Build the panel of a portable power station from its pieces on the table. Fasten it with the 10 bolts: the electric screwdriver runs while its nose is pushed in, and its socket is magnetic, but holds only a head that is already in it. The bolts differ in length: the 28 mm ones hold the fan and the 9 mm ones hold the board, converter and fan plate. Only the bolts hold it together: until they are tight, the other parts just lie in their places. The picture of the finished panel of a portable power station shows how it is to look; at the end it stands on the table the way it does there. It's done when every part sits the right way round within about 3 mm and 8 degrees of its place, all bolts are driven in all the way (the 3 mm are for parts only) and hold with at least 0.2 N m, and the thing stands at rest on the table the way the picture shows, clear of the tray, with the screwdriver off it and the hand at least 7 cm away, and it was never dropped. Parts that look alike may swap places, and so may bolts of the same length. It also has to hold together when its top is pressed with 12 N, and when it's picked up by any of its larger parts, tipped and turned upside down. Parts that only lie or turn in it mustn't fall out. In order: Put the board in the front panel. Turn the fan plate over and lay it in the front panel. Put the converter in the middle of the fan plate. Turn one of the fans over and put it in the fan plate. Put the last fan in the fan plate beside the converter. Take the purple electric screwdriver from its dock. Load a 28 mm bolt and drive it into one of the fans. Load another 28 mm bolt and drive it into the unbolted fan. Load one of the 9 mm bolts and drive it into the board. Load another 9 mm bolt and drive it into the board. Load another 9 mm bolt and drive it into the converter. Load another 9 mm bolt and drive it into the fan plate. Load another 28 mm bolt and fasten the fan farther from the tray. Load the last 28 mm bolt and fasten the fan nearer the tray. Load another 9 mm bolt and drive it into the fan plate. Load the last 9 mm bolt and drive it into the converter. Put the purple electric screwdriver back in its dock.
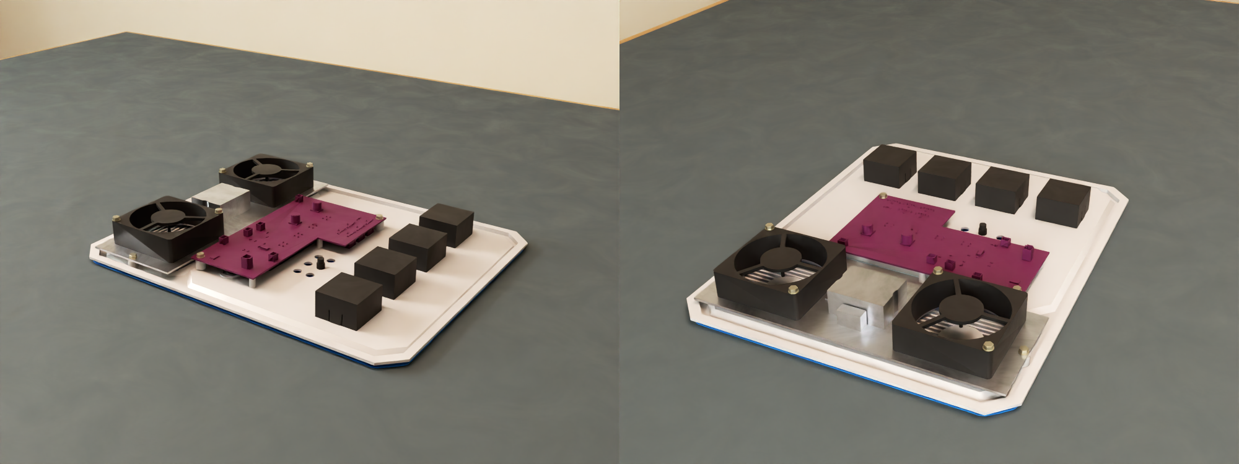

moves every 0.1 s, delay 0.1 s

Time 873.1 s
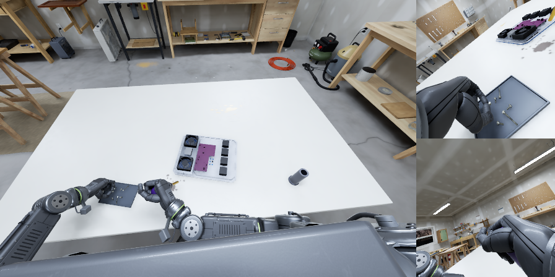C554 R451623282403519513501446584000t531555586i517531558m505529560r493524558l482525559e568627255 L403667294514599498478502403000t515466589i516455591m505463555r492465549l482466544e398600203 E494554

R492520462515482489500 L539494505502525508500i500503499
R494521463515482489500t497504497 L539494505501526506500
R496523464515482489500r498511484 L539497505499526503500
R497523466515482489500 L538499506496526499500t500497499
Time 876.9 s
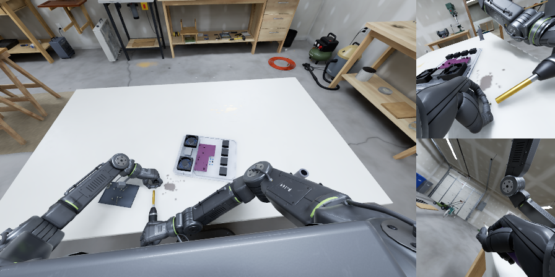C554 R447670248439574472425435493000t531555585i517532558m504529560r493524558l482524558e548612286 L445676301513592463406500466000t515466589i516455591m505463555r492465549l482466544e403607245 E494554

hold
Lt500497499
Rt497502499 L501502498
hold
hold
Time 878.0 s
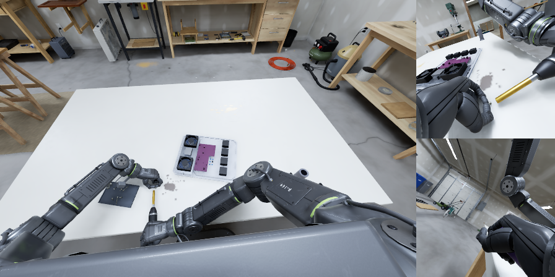C554 R447670248439574472425435493000t531555585i517532558m504529560r492524558l482524558e548612286 L445677301513592463406500466000t515466589i516455591m505463555r492465549l482466544e403608245 E494554

hold
hold
hold
hold
hold
hold
hold
Rt498504498
Rl500510478
Rr499511486
hold
hold
hold
hold
Rl499510478
Rt497504498
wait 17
Rm499509485
hold
hold
Rt498503498
hold
Rm500509485
hold
hold
hold
Rt497503499
hold
hold
hold
hold
hold
hold
hold
hold
hold
hold
hold
hold
hold
hold
Rr498511487
hold
hold
hold
hold
hold
hold
Rt498503499r499511486
hold
hold
Lt501497500
hold
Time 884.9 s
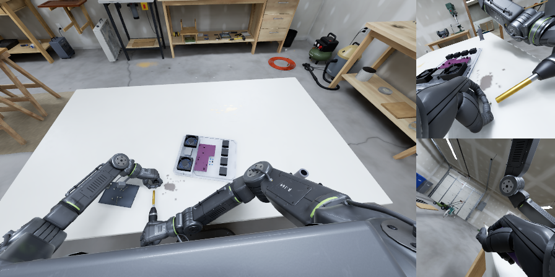C554 R447670248439574472425435493000t531554586i517532558m505529560r493524558l482524558e548612286 L445677301513592463406500466000t515466589i516455591m505463555r492465549l482466544e404609245 E494554

R501499501e503502498
R503500503
R505502506t498504498
R504503505e503501499 Lt501498499
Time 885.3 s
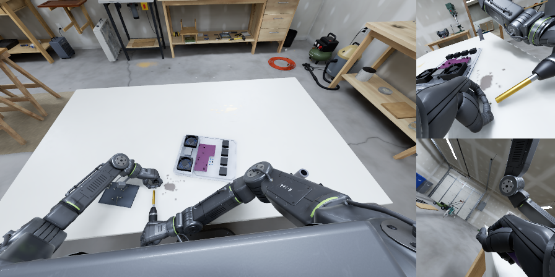C554 R447670248439574472425435493000t531554586i517532558m505529560r493524558l482524558e548613286 L445677301513592463406500466000t516466590i516455591m505463555r492465549l482466544e404609245 E494554

R503503504
R501503502
R501503500 L501501498i500503499
R501503499i500505487
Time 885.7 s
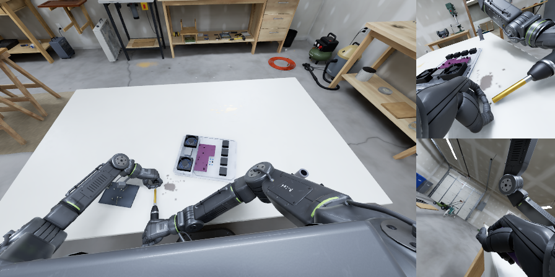C554 R448672250439574472425435493000t532555586i517532558m505529560r493524558l482524558e549613286 L445677301513592463406500466000t516466589i516455591m505463555r492465549l482466544e404609245 E494554

R501502499t497504497
L501502499
hold
Ri500506488l500510478 Lt500497499
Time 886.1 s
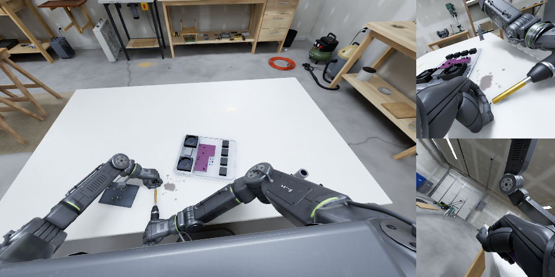C554 R448673250439574472425435492000t531555585i517531558m505529560r493524558l482524558e548613285 L445677301513592463406500466000t516466589i516455591m505463555r492465549l482466544e404609245 E494554

hold
L501501499
Rt497503499
L501502499
hold
hold
L501501499
hold
hold
Rl499510478 L501502499
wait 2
Rt498503499 L501501499
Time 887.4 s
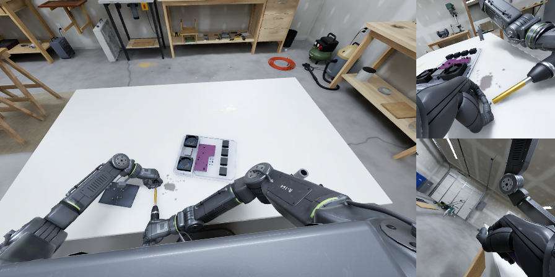C554 R448673250439574472425435492000t531555585i517531558m505529560r493524558l482524558e549613285 L445677301513592463406500466000t516466589i516455591m505463555r492465549l482466544e404609245 E494554

hold
hold
L501502499
hold
Rm499509484 L501501499
hold
Ri499506488
Rt497503498 L501502499
hold
L501501499
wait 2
L501502499
hold
L501501499
Rm500509484
Lt499497499
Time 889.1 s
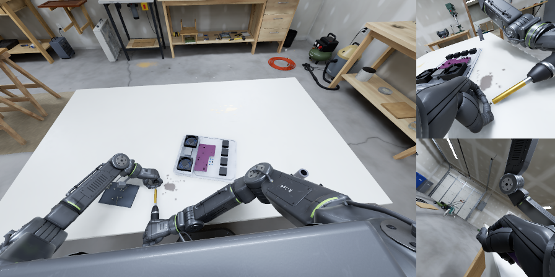C554 R448673250439574472425435492000t531555585i517531558m505529560r493524558l482524558e548613285 L445677301513592463406500466000t516466590i516455591m505463555r492465549l482466544e404609245 E494554

L501502499
hold
Ri500506489 L501501499
hold
hold
hold
L501502499
hold
L501501499
Rt498504498
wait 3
R501500501
R501500502m500509485
R500500503
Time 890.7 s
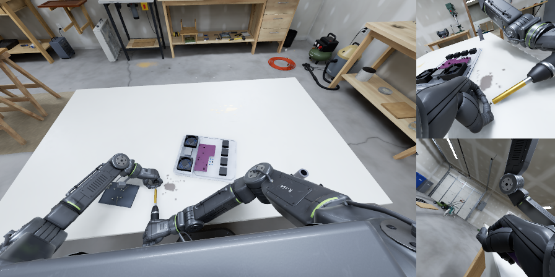C554 R448673250439574472425435492000t531555585i517532558m505529560r493524558l482524558e549613285 L445677301513592463406500466000t516466590i516455591m505463555r492465549l482466544e404609245 E494554

R500500504 L501502499
R500500504
R500501503e500502499
R500500503 L501501499
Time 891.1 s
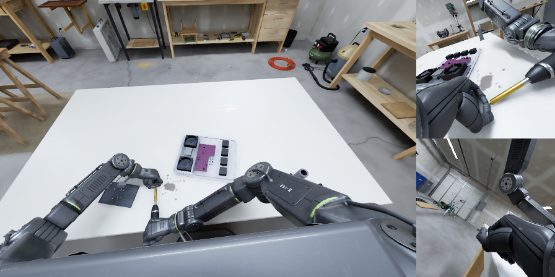C554 R448673251439574472425435492000t531555585i517532558m505529560r493524558l482524558e548613286 L445677301513592463406500466000t516466590i516455591m505463555r492465549l482466544e404609245 E494554

R500500504
R500500504
R500500504
R500500504t497503499 L501502498
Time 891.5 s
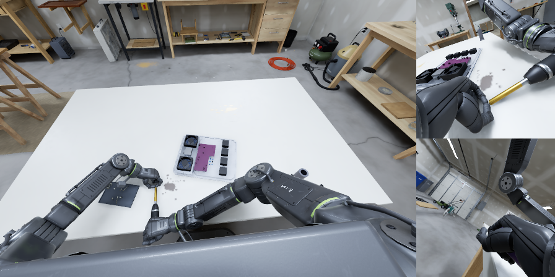C554 R448673252439574473425435492000t531555585i517532558m505529560r493524558l482524558e549613285 L445677302513592463406500466000t515466590i516455591m505463555r492465549l482466544e404609246 E494554

R500500504499500500500 L501503498
R499500504
R499500505 L501502498
Ri499506488
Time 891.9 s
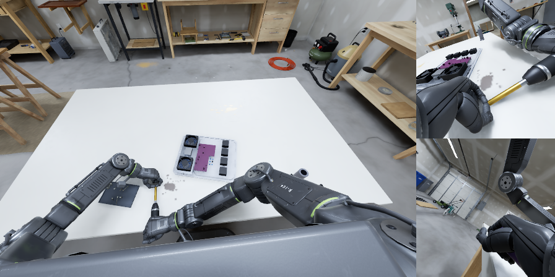C554 R447673253438574473425435492000t531555586i517532558m505529560r493524558l482524558e548613286 L445677302513592463406500466000t515466589i516455591m505463555r492465549l482466544e404609246 E494554

hold
hold
L501503496
Rl500511478 L501502496
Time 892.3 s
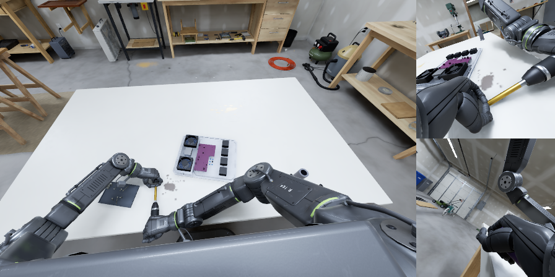C554 R447673253438574474425435492000t531555586i517532558m505529560r493524558l482524558e548613285 L445677302513592463406500466000t514466589i516455591m505463555r492465549l482466544e404609246 E494554

R501499501 L501503496
R502499499t498504498 L501502496
R502499497 L501503496
R502499496m499509485
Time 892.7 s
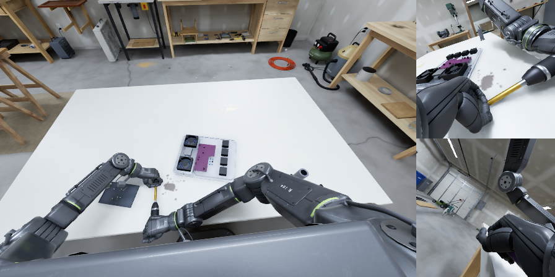C554 R447673253438574474425435492000t531555586i517532558m505529560r493524558l482524558e548613285 L445677302513592463406500466000t514466589i516455591m505463555r492465549l482466544e404609246 E494554

R502499496l499510478
Lt501498500
hold
hold
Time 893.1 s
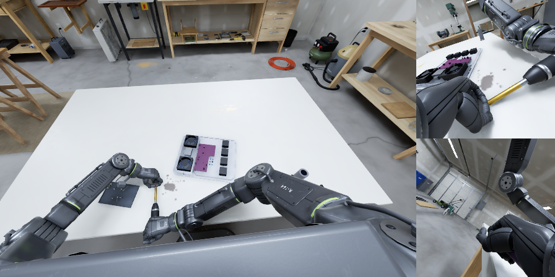C554 R447673252439574473425435492000t531555586i517532558m504529560r493524558l482524558e548613285 L445677302513592463406500466000t514466589i516455591m505463555r492465549l482466544e404609245 E494554

L501502497
R501499498
Rm500509484 L501502497
Ri500506488
hold
R501499499
hold
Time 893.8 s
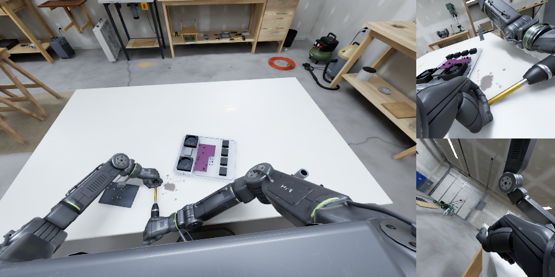C554 R448673252439574473425435492000t531555586i517532558m505529560r493524558l482524558e549613285 L445677301513592463406500466000t515466589i516455591m505463555r492465549l482466544e404609245 E494554

hold
Lt500499500i500502499
R501499498t497504497 Lt500499500i500501500
R501499497 Lt500501500i500499500
R502498496 Lt500502500i500498500
R502498495 Lt500503500
R502497495 L501501498e498498501
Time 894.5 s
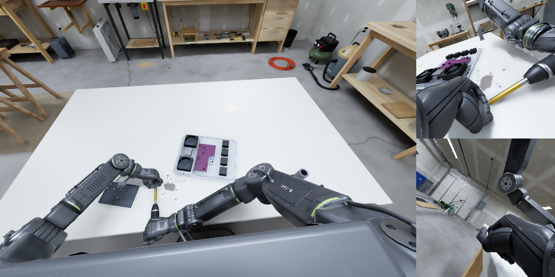C554 R448673251439574473425435492000t531555585i517532558m505529560r493524558l482524558e549613285 L445677301513592463406500466000t515466588i516454590m505463555r492465549l482466544e404609245 E494554

R502496494 L501500498i500498501
R502495494t497503499 Lt500502502e495494503
R502495494 L501499498t499502502i499497502
hold
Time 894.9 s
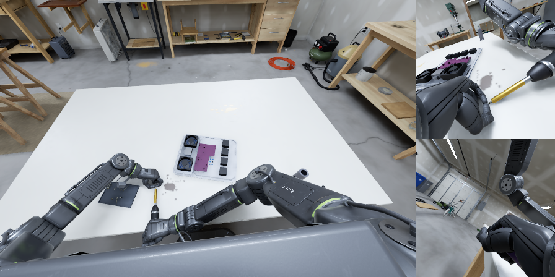C554 R448672250439574472425435493000t531555585i517532558m505529560r493524558l482524558e550614284 L445677301513592463406500466000t515467588i516453590m505463555r492465549l482466544e403608245 E494554

Lt499503502
hold
Lt500502501
Rt498503499 Lt500502501
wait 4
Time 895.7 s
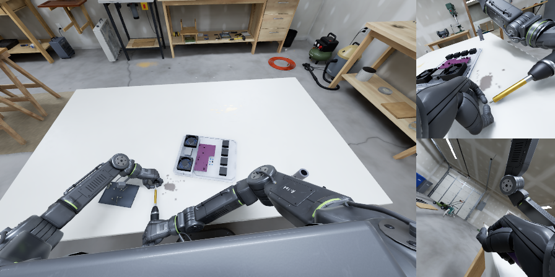C554 R448671249439574472425435493000t531555586i517532558m505529560r493524558l482524558e551614284 L445676301513592463406500466000t515469589i515452591m505463555r492465549l482466544e403607246 E494554

hold
hold
hold
hold
Li500499501
hold
hold
hold
Lt500501500
hold
hold
hold
hold
hold
Rt498504498 Lt500499500
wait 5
Li500499500
hold
hold
L501500499
Li500500501
hold
Ri501506488l499510478
hold
Lt499499500
hold
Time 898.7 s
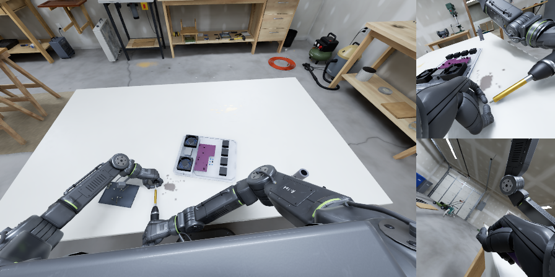C554 R448671249439574472425435493000t531555586i517532558m505529560r493524558l482524558e551614284 L445676301513592463406500466000t514468589i516452591m505463555r492465549l482466544e403607246 E494554

Ri500506488
Li499500500
hold
Rt497503497
Ri499506488
Lt501501500
hold
Rt498503499
Li500500501
Rt498502500
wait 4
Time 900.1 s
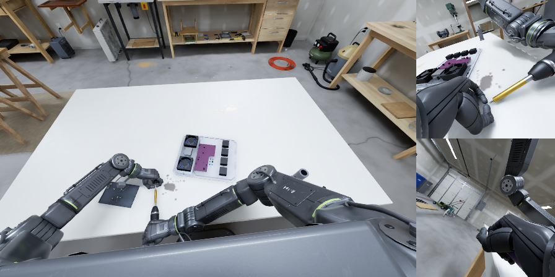C554 R448671249439574472425435493000t531555585i517532558m505529560r493524558l482524558e551614284 L445676301513592463406500466000t515468589i516453591m505463555r492465549l482466544e403607246 E494554

hold
hold
hold
hold
Li500499500
hold
hold
hold
hold
Lt499500500
Li499500501
hold
Ri499506488
hold
hold
Rl500511478 Li500499501
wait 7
Rl499510478
hold
hold
Ri498506488
hold
hold
hold
Ri499506488
hold
hold
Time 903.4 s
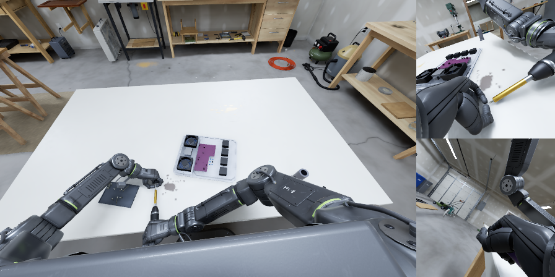C554 R448671249439574472425435493000t531555585i517532558m505529560r493524558l482524558e551614284 L445676301513592463406500466000t514468589i516452591m505463555r492465549l482466544e403607246 E494554

hold
hold
hold
Rt498503499
Rr499511485
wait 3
Li499499501
hold
hold
Rr498511486
hold
hold
Rt497504498
Li500499501
Rr499511486
hold
Rm499509485
Ri500506488
R502496496 L501498499i499498501
R504491489 L501494499
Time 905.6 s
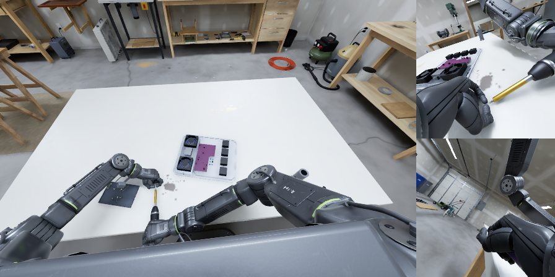C554 R448671249439574472425435493000t531555586i517532558m504529560r493524557l482524558e551614284 L445676301513592463406500466000t514468589i516452591m505463555r492465549l482466544e403607246 E494554

R508482484499501500500t498503498 L501488501t500501500i499497501
R515470484496504502500 L500482504t501502501i500498500m500500501r500500501l500500501
R520459493492507503500 L500478510t500503501m500501504r500500503l500501502e494491507
R522451507487510505500r499511487 L500476516m500500505l500502503e494488513
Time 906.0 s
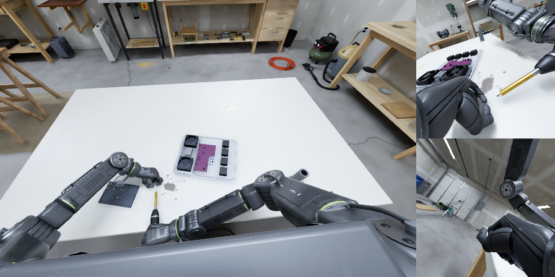C554 R446661248437573472425434497000t531555585i517532558m504529560r493524557l482524558e552611283 L441668305512592463405500467000t514469589i515449592m505463556r492465550l482466545e397601249 E494554

R518449522484513506500 L500476521501499500500t500502501m500500505r500500503
R511453537482514507500 L502477526501497500500m500500504l500501502e498489519
R504458547481515508500m500509484 L504480530503494500500m500500502r500500502
R500462554481515508500 L508485533504492501500m500500501l500500501
